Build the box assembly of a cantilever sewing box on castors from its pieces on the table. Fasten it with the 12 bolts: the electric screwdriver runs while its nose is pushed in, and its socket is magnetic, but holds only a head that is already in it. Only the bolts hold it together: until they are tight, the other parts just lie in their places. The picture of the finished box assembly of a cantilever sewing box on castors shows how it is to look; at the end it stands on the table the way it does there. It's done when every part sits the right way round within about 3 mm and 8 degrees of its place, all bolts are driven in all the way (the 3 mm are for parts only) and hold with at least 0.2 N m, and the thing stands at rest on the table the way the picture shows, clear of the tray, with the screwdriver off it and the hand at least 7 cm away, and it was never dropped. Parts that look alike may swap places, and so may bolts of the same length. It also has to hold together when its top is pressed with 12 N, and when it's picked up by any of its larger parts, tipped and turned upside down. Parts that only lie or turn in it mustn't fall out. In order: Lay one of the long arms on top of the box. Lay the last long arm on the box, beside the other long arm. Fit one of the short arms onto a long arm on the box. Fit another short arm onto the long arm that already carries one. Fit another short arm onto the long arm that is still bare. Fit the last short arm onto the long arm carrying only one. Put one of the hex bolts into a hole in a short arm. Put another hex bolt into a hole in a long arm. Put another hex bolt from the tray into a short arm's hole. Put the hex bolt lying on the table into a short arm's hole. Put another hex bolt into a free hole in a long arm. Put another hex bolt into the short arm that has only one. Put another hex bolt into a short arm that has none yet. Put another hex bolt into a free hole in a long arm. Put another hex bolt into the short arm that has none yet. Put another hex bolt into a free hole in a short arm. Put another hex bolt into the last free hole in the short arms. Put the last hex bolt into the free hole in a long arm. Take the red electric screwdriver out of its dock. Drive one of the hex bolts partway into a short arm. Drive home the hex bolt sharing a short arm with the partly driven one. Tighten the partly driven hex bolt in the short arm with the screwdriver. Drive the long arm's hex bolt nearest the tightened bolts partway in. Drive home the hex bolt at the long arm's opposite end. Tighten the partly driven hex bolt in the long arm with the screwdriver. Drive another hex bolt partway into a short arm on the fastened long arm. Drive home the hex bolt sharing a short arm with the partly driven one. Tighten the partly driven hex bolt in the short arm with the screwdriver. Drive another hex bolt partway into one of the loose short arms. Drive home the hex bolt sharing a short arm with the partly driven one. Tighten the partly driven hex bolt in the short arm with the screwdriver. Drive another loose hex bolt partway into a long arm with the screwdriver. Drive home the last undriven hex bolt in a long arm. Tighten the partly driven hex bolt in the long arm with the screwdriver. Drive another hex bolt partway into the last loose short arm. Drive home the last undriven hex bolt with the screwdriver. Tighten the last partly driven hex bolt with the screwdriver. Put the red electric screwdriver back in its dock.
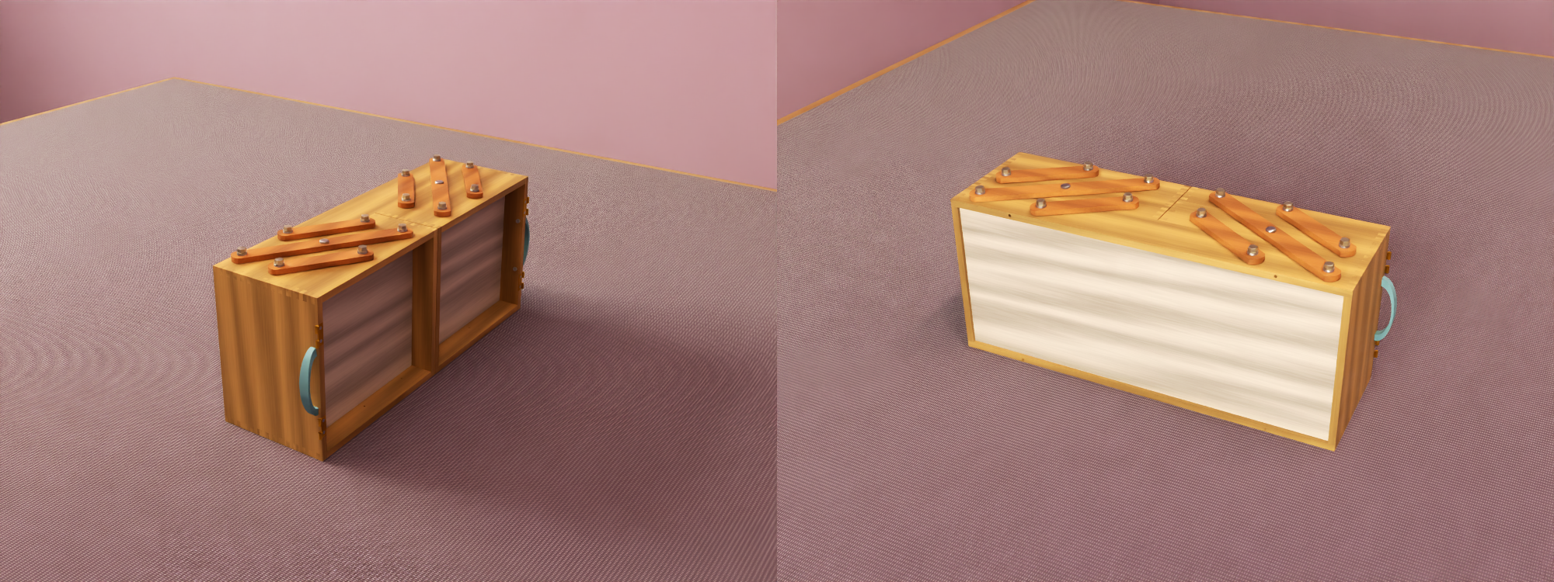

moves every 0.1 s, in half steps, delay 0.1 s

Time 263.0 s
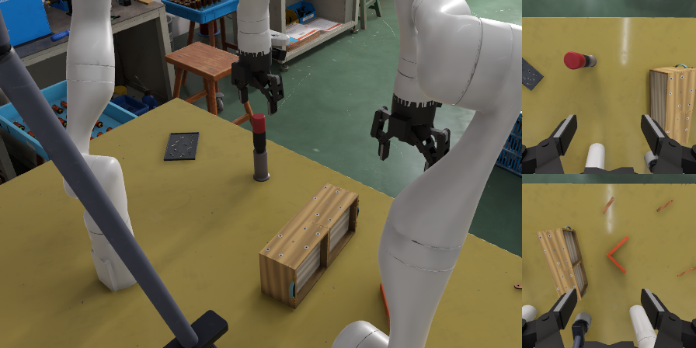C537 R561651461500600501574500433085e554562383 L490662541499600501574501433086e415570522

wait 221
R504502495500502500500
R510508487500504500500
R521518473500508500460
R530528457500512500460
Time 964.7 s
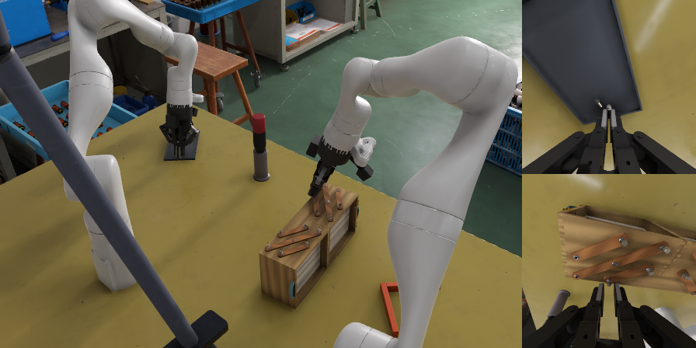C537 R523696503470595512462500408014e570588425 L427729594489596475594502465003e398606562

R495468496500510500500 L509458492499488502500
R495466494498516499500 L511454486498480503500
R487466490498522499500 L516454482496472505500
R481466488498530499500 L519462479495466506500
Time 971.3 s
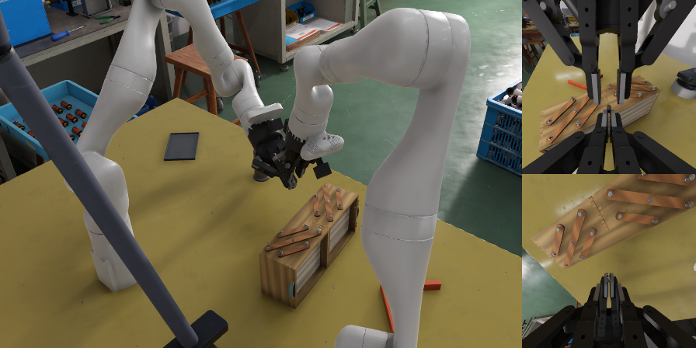C537 R511679496486595529412500453020e545568406 L509688500544543421412501452003e449586534

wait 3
R500502500
R499508502500500500493
R498514503
R498516503
R499514504
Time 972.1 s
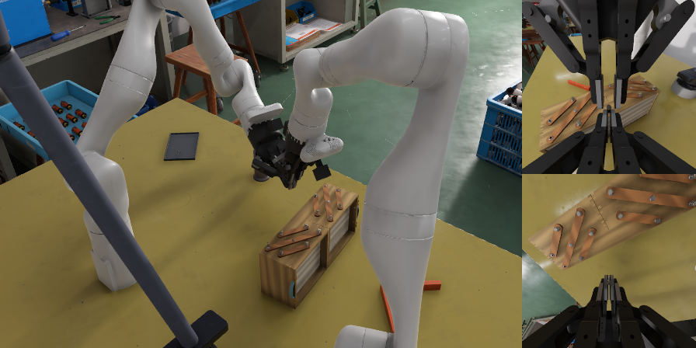C537 R511681496485595528411500453013e545569407 L509688500544543421412501452003e448586533

R499512504
R499508502
R499504502
R500502500
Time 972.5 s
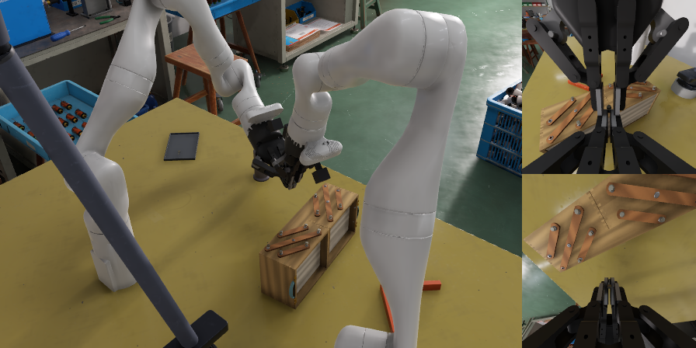C537 R511683497486595529412501453013e545569409 L509688500544544421412501452003e448586533

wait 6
R500502500500500500497
R500502500500500500506
hold
hold
hold
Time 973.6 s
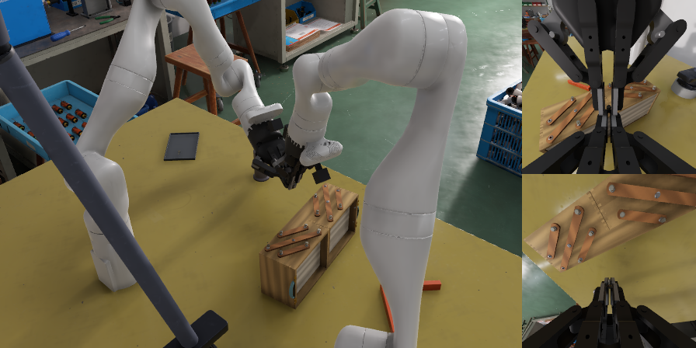C537 R511683497486595529411501453009e545569409 L509688500544544421412501452003e449586534

R500502500500500500497
hold
hold
hold
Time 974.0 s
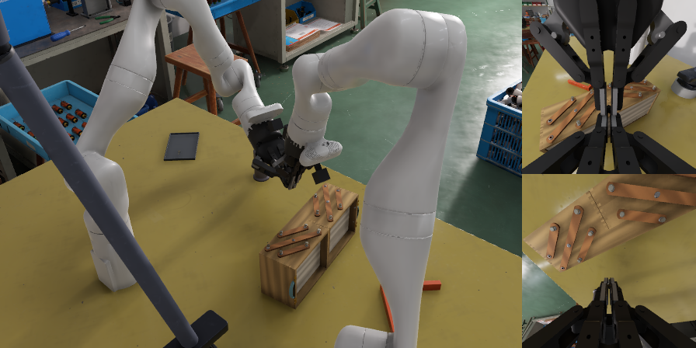C537 R511683497486595529412501453006e544569409 L509688500544544421412501452003e449586534

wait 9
L500500500500500500524
hold
hold
hold
hold
hold
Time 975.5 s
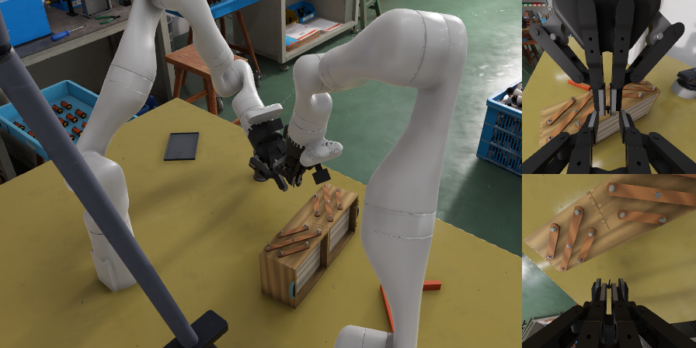C537 R511683497485595529412500453006e545569409 L509688500544543421412501452031e449586534

R500498500
hold
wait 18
R501498498 L498500503
R504498495 L496502509
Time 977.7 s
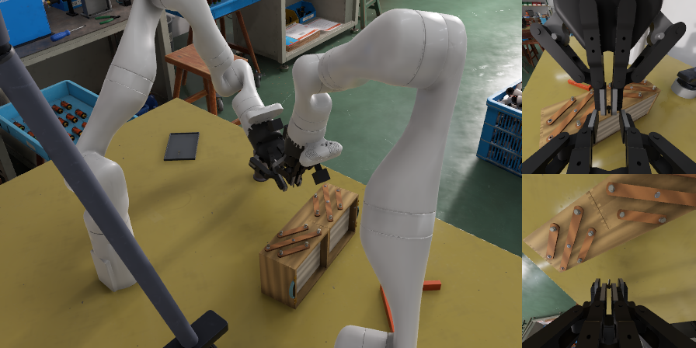C537 R511683497486595529411501453006e545569409 L509688500544544421412501452030e449586533

R514498495 L490500520501500498500
R526500499 L485496526502502497500
R547502511 L481486528509508492500
R567506524 L482474527514512485500
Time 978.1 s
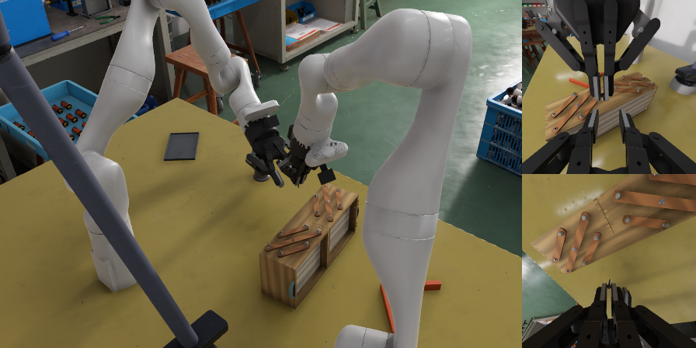C537 R514683496486595529412501453006e546569408 L506688504544544421412503453030e447586535

R582510535500500500500 L485462523517516481500
R581512539 L487454517520518477500
R572514537 L485456519523520477500
R561520529501500498500 L481462521523520477500
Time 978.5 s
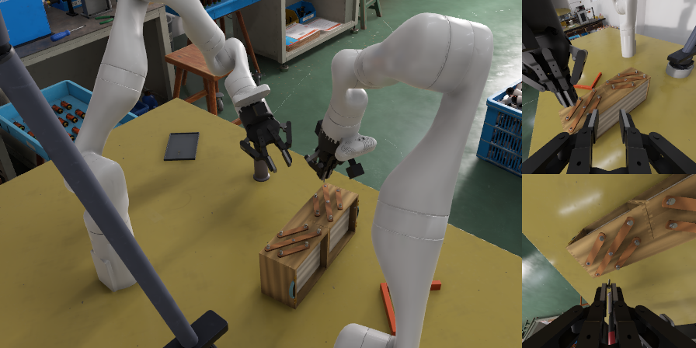C537 R530685504486595529412501453006e554572411 L503679509541548423409522465030e442581531

R540518520 L477474527521520476500
R519514512 L472486534521522476500
R505508506 L468494539520522477500
L467498540520522477500
